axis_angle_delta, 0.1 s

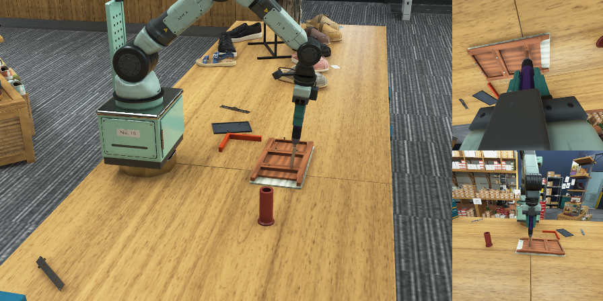R 505 23 198, -10 0 -99, -1 -100 0, 27. Camera 688 -1697 901, -21 88 -43, 97 23 -1

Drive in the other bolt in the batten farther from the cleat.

position: 2.1 0.0 -0.5; rotation: 0.07 1.00 0.00 7.6; gripper: 0.0
